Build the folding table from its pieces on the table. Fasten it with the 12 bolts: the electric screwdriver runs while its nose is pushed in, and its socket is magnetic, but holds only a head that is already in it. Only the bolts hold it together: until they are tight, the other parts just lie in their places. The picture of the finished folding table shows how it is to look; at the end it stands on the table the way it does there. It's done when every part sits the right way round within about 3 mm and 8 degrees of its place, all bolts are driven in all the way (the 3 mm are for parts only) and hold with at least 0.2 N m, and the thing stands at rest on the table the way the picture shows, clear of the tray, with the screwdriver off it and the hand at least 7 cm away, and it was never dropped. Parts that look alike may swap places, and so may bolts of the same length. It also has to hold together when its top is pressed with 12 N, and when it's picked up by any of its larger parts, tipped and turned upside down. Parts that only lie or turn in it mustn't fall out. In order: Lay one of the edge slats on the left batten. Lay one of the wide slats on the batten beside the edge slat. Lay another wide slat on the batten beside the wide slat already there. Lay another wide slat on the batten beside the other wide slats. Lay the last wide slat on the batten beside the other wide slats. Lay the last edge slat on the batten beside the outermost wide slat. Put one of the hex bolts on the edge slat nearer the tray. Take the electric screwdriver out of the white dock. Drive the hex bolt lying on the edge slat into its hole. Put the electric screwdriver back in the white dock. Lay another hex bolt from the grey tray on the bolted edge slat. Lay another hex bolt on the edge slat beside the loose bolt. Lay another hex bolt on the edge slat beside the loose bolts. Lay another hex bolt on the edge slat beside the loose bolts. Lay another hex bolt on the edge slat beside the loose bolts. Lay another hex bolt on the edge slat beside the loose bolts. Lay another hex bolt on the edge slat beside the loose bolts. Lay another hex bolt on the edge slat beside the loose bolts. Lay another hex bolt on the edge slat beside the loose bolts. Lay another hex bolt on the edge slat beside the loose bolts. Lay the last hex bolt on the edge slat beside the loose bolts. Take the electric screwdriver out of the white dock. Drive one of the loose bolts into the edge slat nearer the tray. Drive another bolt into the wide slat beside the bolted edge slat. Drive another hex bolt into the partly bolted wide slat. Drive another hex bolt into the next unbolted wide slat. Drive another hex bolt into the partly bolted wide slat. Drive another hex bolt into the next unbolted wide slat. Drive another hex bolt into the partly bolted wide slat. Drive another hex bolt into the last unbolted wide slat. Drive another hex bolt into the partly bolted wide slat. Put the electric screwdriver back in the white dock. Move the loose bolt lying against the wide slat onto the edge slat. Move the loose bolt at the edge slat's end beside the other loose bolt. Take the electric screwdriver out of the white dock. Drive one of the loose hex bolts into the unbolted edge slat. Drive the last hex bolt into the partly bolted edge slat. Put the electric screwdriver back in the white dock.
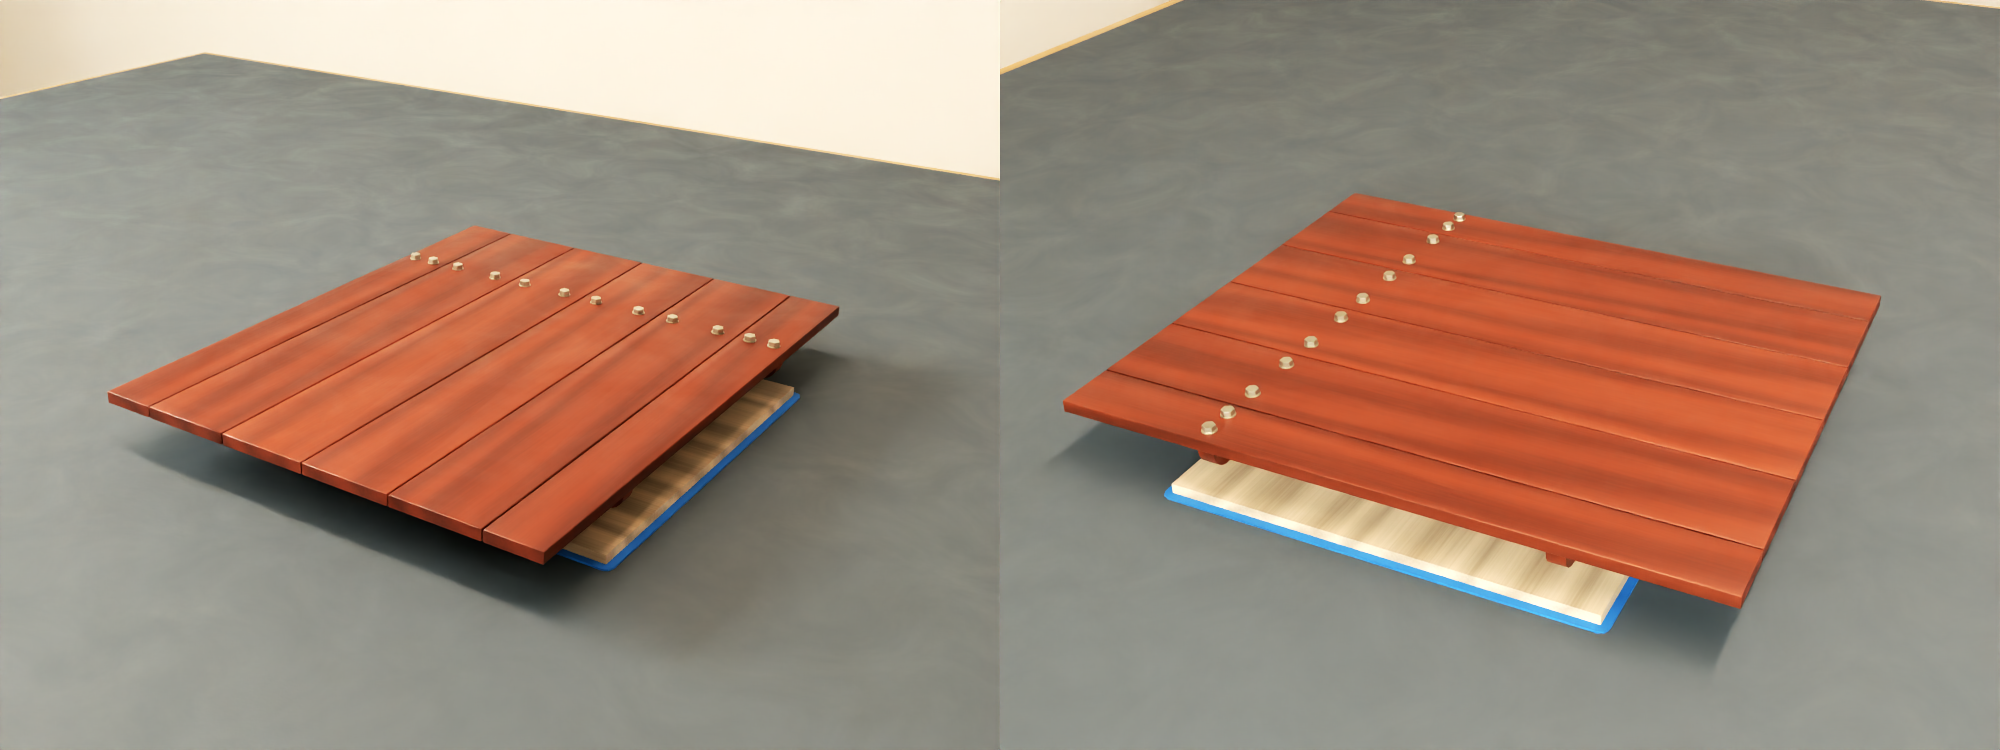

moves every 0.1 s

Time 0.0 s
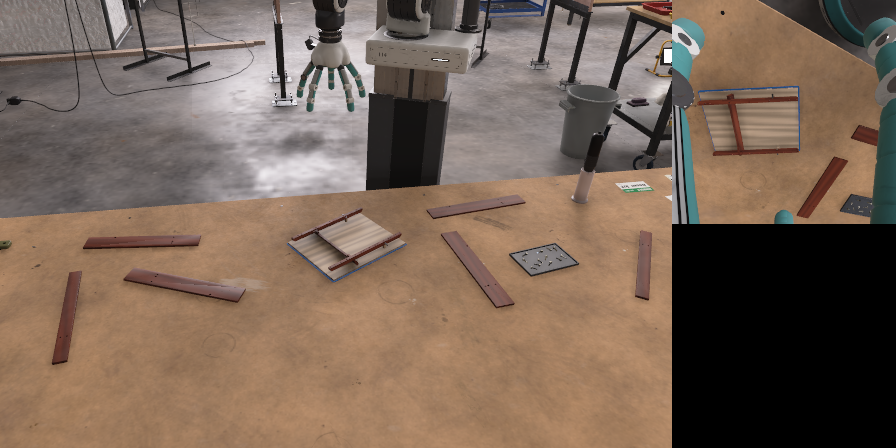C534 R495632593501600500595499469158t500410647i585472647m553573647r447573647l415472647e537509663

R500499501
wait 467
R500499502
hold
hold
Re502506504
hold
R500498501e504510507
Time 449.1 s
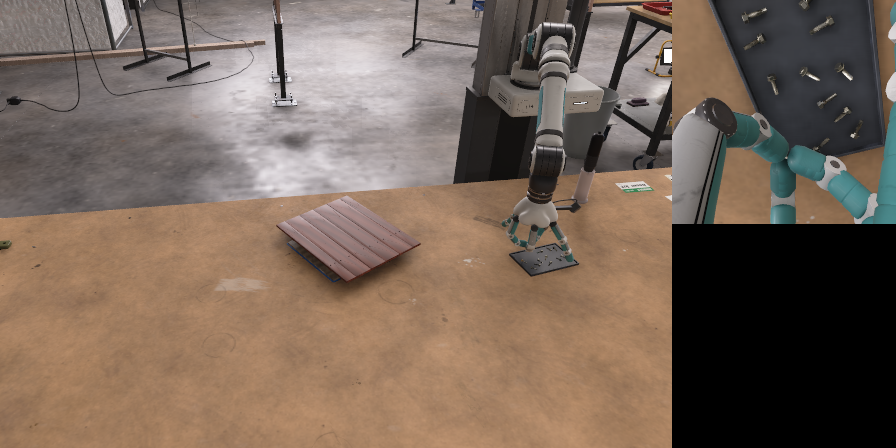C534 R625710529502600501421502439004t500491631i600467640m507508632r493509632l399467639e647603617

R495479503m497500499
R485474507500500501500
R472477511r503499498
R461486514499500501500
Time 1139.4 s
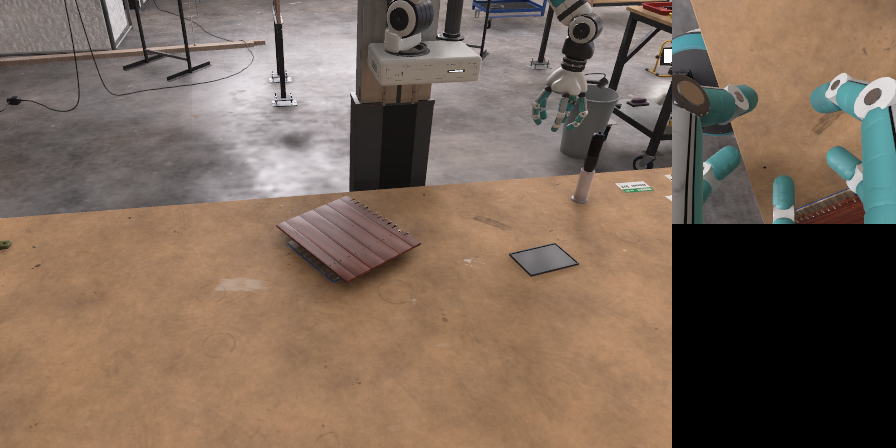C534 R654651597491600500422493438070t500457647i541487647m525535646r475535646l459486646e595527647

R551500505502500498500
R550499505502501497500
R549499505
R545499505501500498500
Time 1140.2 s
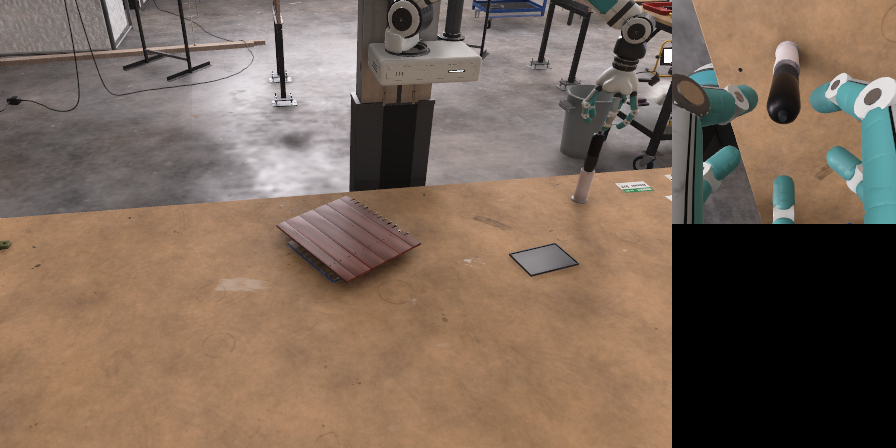C534 R688651600495600504421498439070t500457647i541487647m525535646r475535646l459486646e613542644

hold
R498498501
hold
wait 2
R499501501
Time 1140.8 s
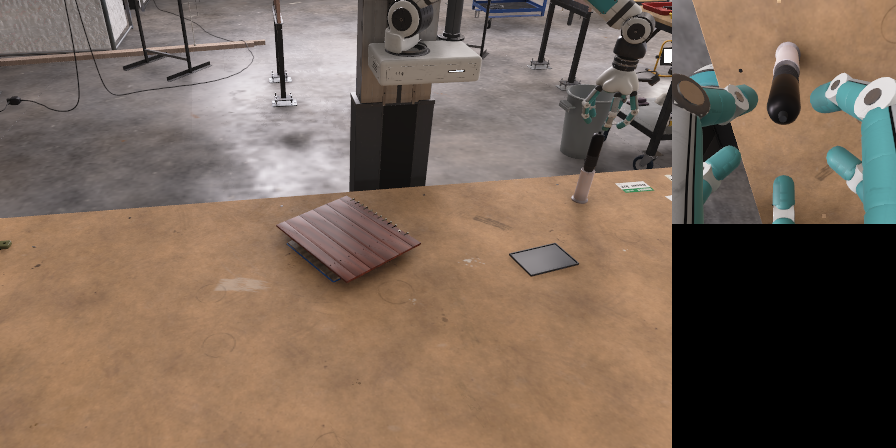C534 R688651600495600504421499439070t500457647i541487647m525535646r475535646l459486646e612542644

R499507502500500501500
R500515503
R501524503500500501500
R500531502500500501500
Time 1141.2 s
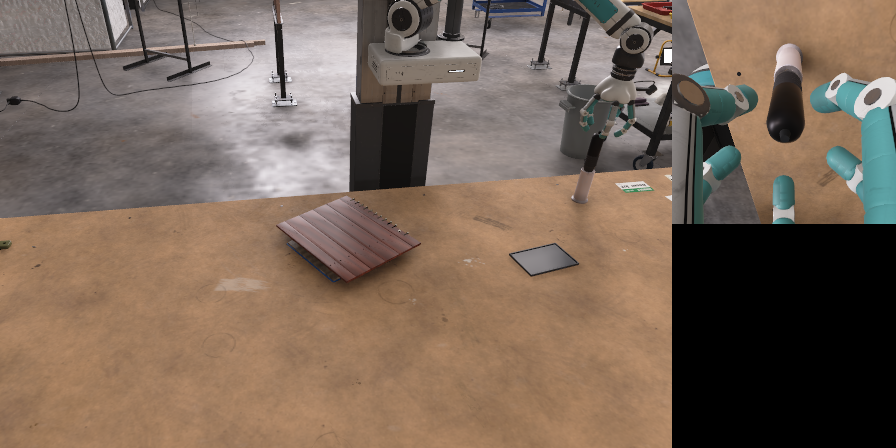C534 R688660600494600504421497439070t500457647i541487647m525535646r475535646l459486646e615545643

R499534501
R499534500
R498534501
R498532502
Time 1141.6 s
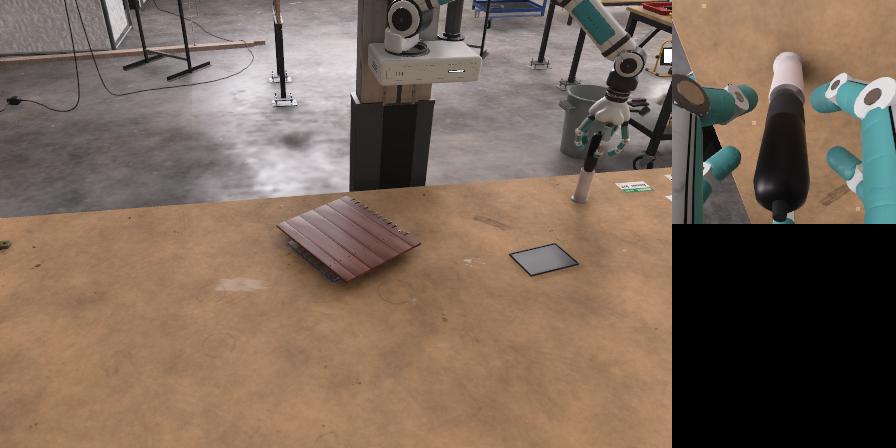C534 R688675600493600504421497439070t500457647i541487647m525535646r475535646l459486646e620553641

R498525502
R499516501
R499507501
hold
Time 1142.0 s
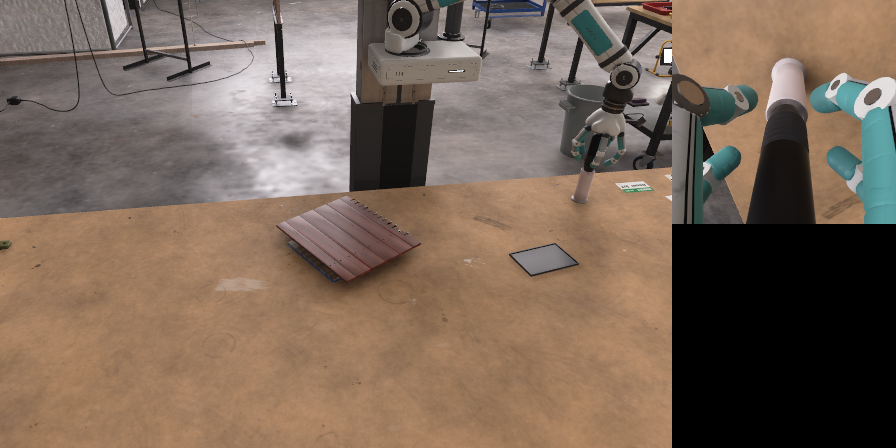C534 R688681601493600504421497439070t500457647i541487647m525535646r475535646l459486646e622557639

R498499501
hold
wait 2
R499501501
R499504501
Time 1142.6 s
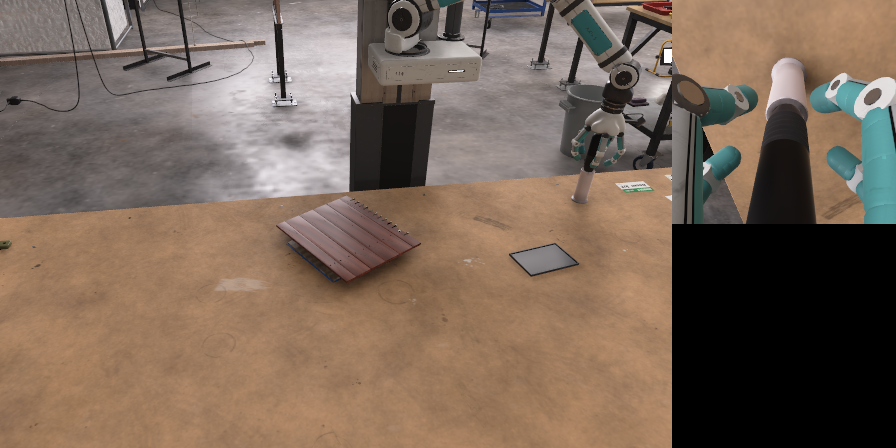C534 R688682600493600504421497439070t500457647i541487647m525535646r475535646l459486646e622557639

R499505501
R499504501
R499504501
R498505501
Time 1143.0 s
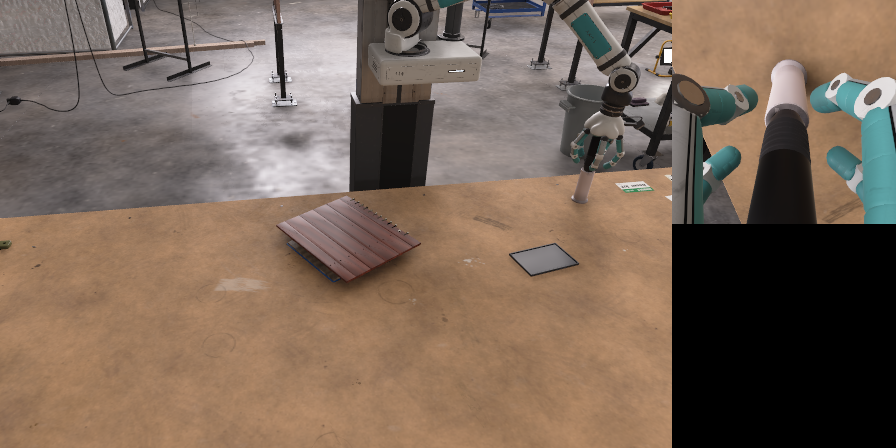C534 R688684601493600504421497439070t500457647i541487647m525535646r475535646l459486646e622558639

R499499501
hold
hold
hold
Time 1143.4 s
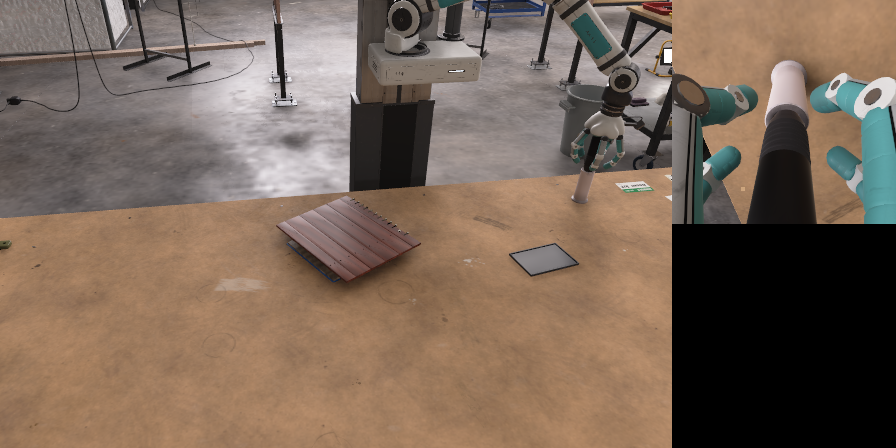C534 R688684601493600504421497439070t500457647i541487647m525535646r475535646l459486646e622558639

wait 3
Rt500501500i499500500
R498499501t500505500i495501500m498497500r502497500l503501500
Rt500508500i492502500m496494500r504494500l507503500
Rt500510500i490503500m494492500r506492500l510503500
Rt500511500i489504500m493491500r507491500l511504500
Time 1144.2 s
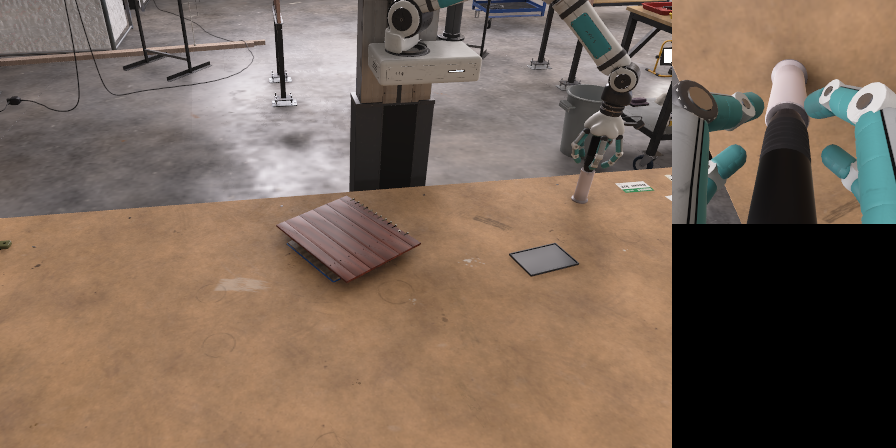C534 R688683601493600504421497439056t500465647i534489647m522530646r478530646l465489646e622558639

Rt500511500i489504500m493491500r507491500l511504500
Rt500511500i489504500m493491500r507491500l511504500
Rt500511500i489504500m493490500r507491500l511504500
Rt500511500i489504499m493490500r507490500l511503500
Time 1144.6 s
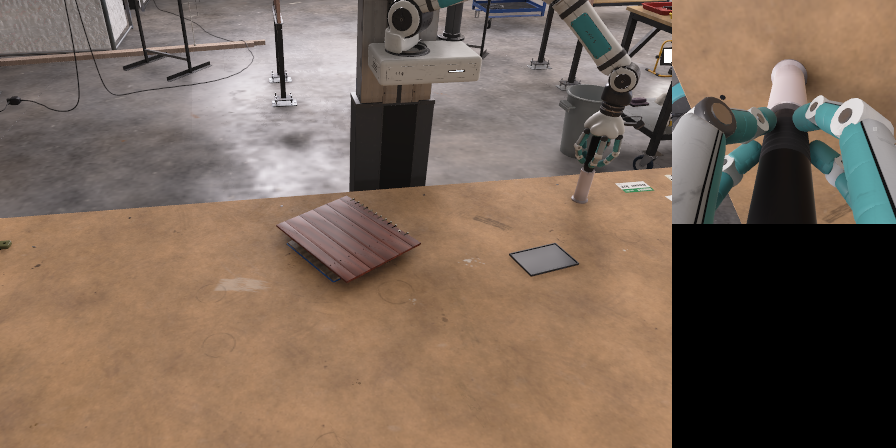C534 R688683601493600504421497439031t500478647i523493648m514520647r486520647l478493647e622558639

Rt500504498i494502497m498496498r503496498l506502499
R498501501t500513492i481506488m489484489r510486490l516505490
Rt500522485i469510478m482474478r518476479l527508480
Rt500526483i464511473m479470474r520472475l532510475
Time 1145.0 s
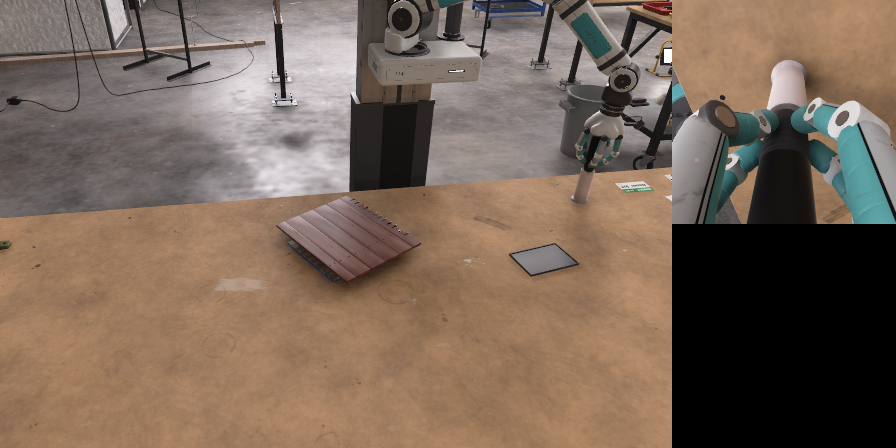C534 R688684601493600504421497439028t500480647i521493647m513519647r487518647l480494647e622558639

Ri465511474m480471475r520473476l531510476
Rl530510477
Rt500524484i466512475
hold
R498494501
R498486500500500499500r520474477
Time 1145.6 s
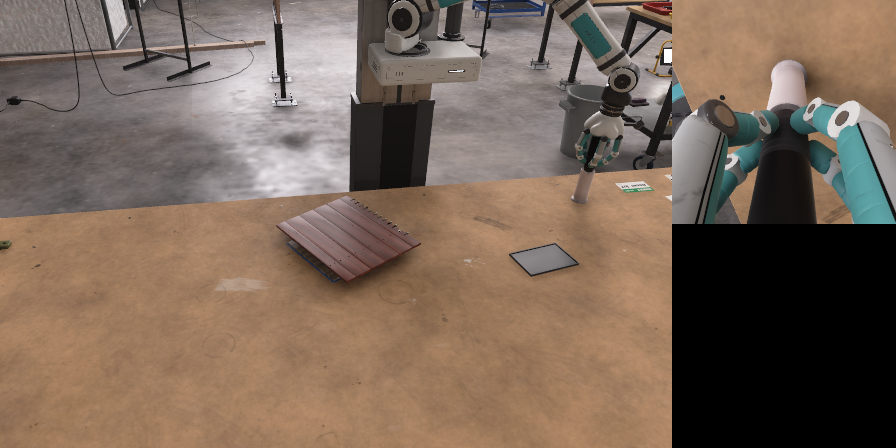C534 R688683601493600504421497439027t500480646i521493647m512519647r487518646l481493646e622558639

R498478500500500498500m481471476
R498473500m482470476
R498466500i466511475
R498459499
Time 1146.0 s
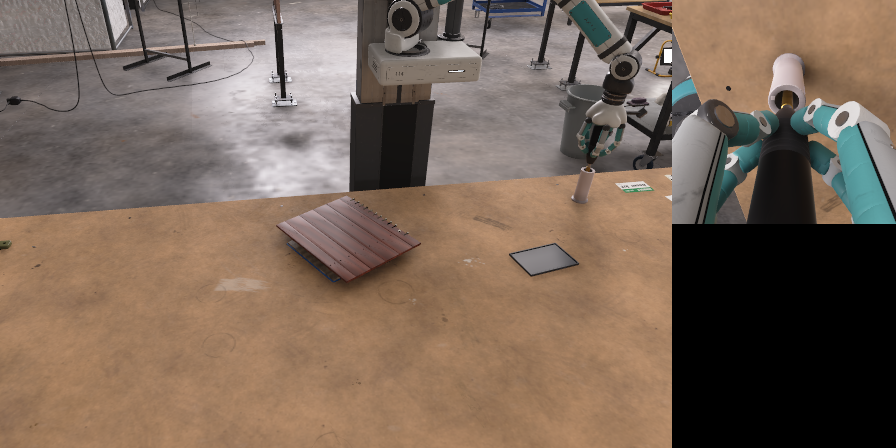C534 R687673600495600504421499439027t500480646i521494647m512519647r486517646l480493646e618551641

R498454499l530511477
R498453500r522474476
R498460501m483470475
R498471502
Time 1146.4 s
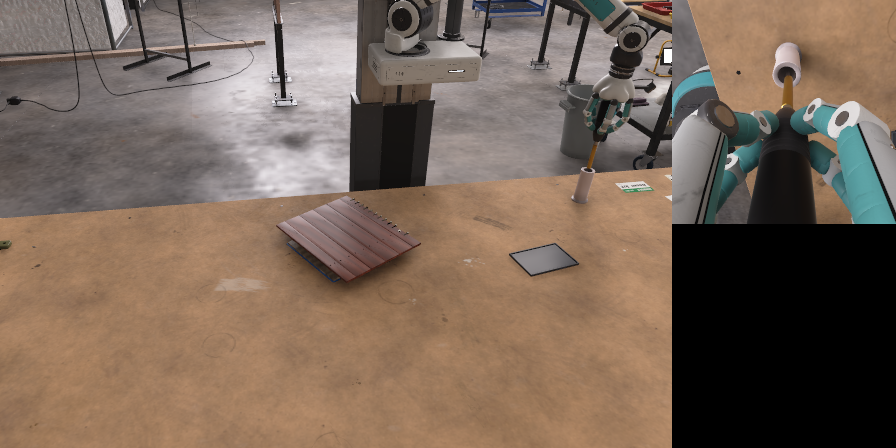C534 R687655600495600504421499439027t500480646i521493647m512519647r487518646l480494646e613543644

R498484502r521474477
R499493501
hold
hold
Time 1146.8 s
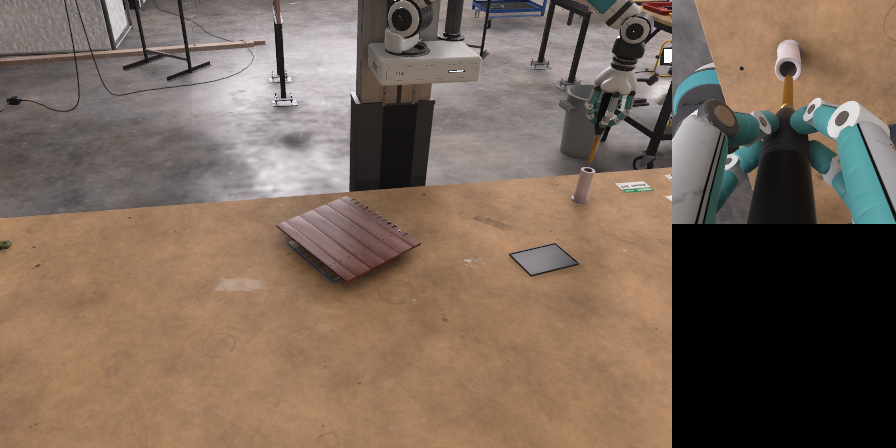C534 R687652600495600504421499439027t500480646i521493647m513519647r487518646l480494646e612541644

hold
Rm482469476
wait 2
Rm483469475r522475476
hold
Rr521474477
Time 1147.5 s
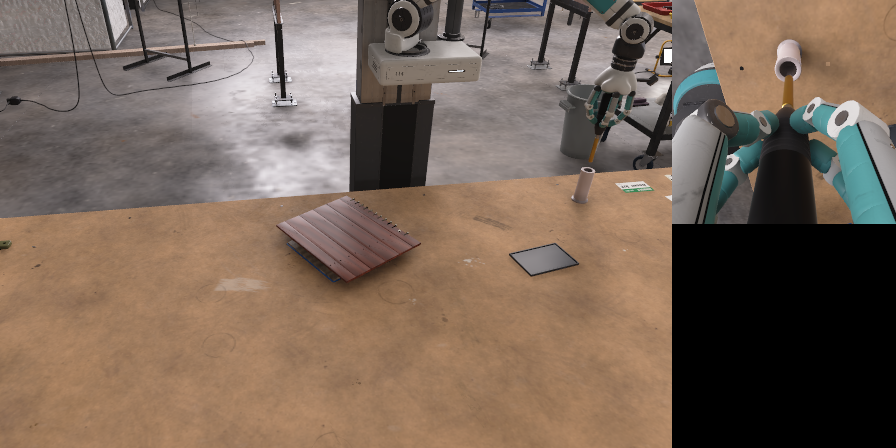C534 R687652600495600504421499439027t500480646i521493647m514519647r488518646l480494646e612541644

Rl530510478
hold
Ri467513475
hold
Rl530509478
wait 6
Rt500524485i467513475
hold
hold
hold
hold
Ri467514475
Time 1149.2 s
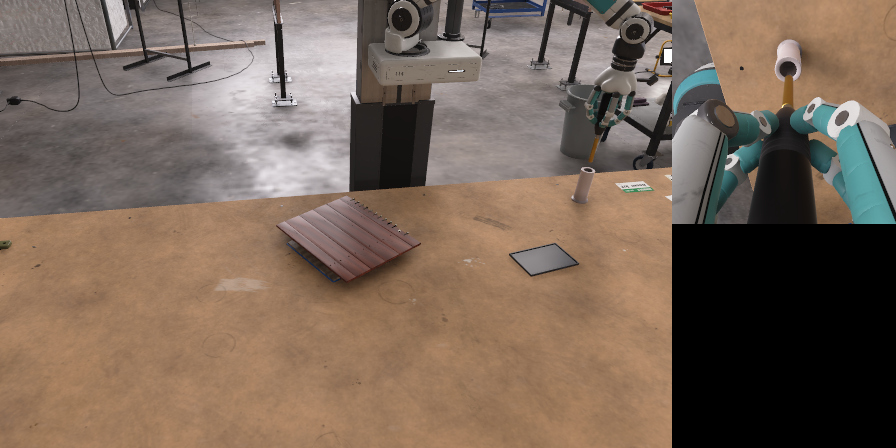C534 R687652600495600504421499439027t500480646i521493647m513519647r487518646l481494646e612541644

hold
hold
R499498501
Re504495498
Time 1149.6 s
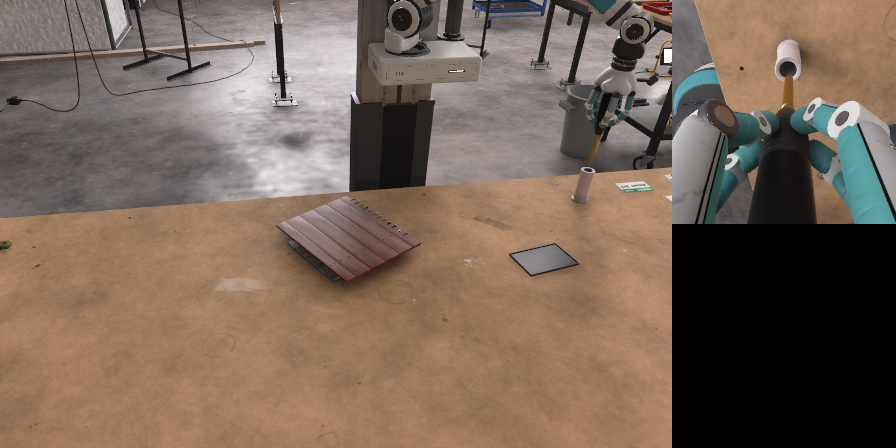C534 R687652600495600504421499439027t500480646i521493647m513519647r487518646l481494646e612541644

Re505491497
Re506490497
R498500501e506492497
Re506491497
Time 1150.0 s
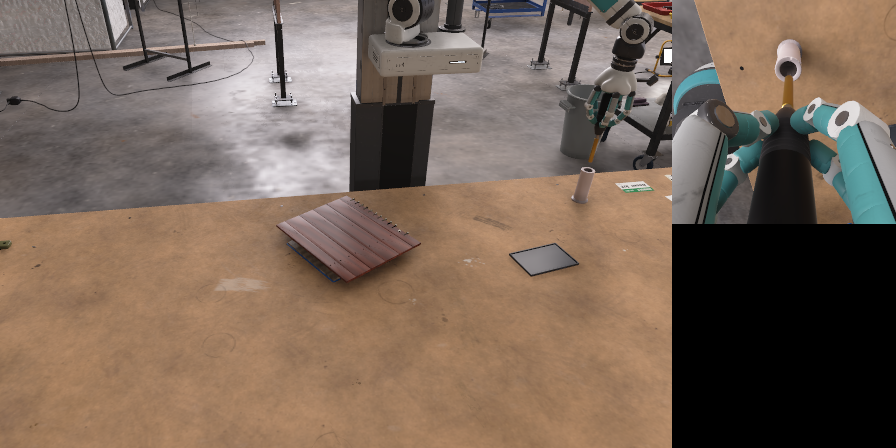C534 R687652600495600504421498439027t500480646i521493647m513519647r487518646l481494646e614537643

R499498501499500499500e506491497
hold
R498497501e504496498
hold
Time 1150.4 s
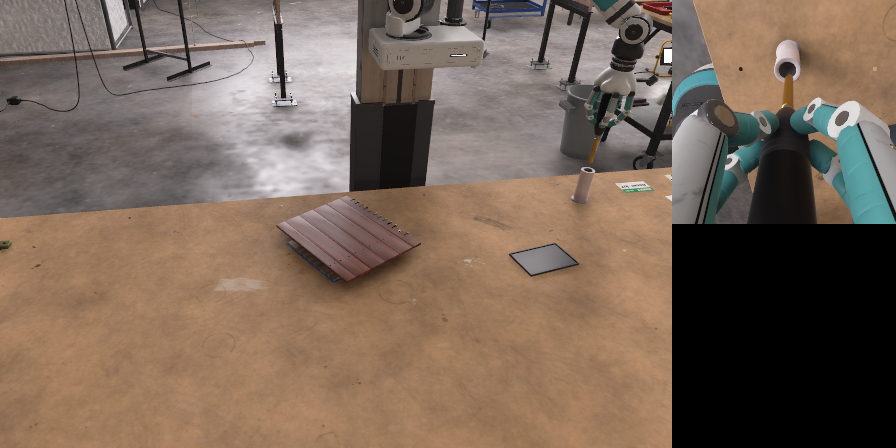C534 R687651600495600503421498439027t500480646i521493647m513519647r487518646l481494646e615534642

R499496501
hold
hold
hold
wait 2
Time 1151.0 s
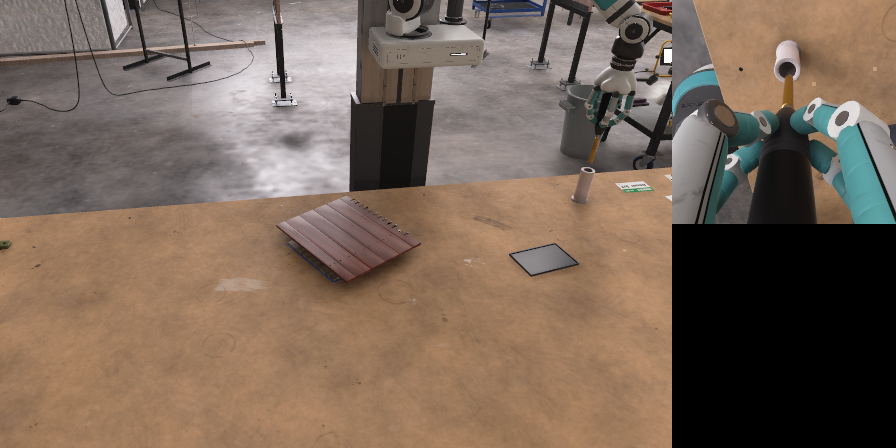C534 R687651600496600503421499439027t500480646i521493647m513519647r487518646l481494646e616533642

B500491499
B499477498
B498464498
Rl529509479 B498462498
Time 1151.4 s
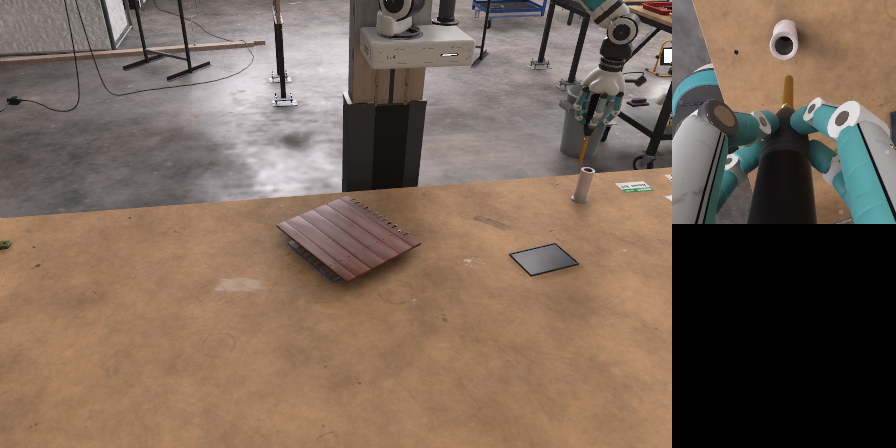C534 R675651598496600503421499439027t500480646i521493647m513519647r487518646l481494646e607533641

B499470498
hold
hold
hold
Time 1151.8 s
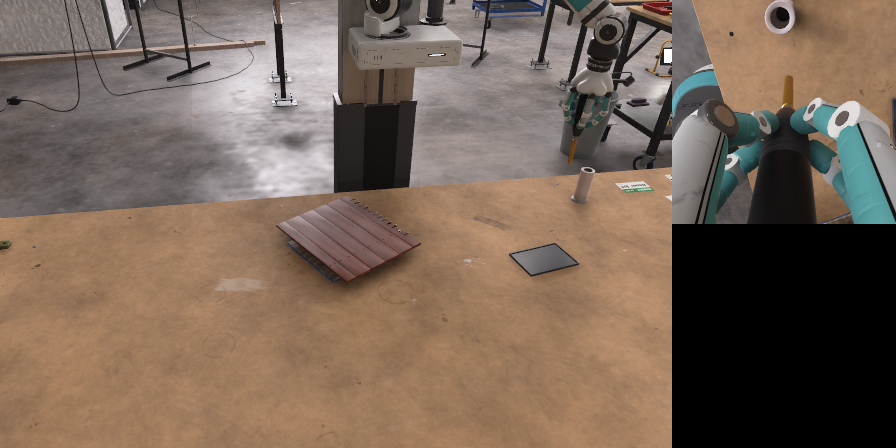C534 R671652597496600503421499439027t500480646i521493647m513519647r487518646l481494646e600534640

hold
hold
hold
hold
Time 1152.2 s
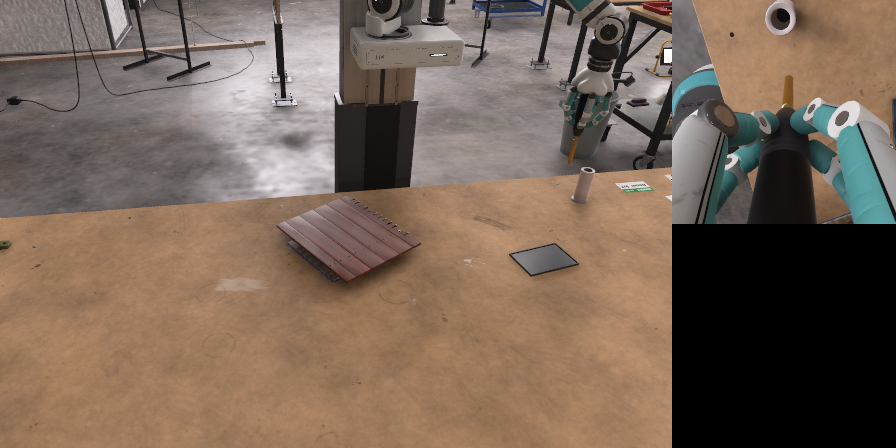C534 R670651597496600503421499439027t500480646i521493647m513519647r487518646l481494646e599533640

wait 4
Rm483468474
Ri467514475
hold
hold
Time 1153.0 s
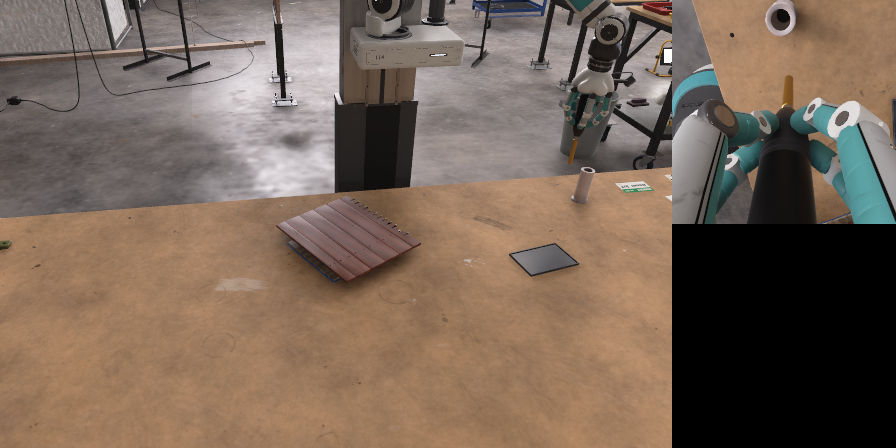C534 R670651597496600503421499439027t500480646i521493647m513519647r487518646l481494646e599533640

R495498500500501500500
R487498497500504500500
R476497494499508499500
R464497491499513499500t501523485
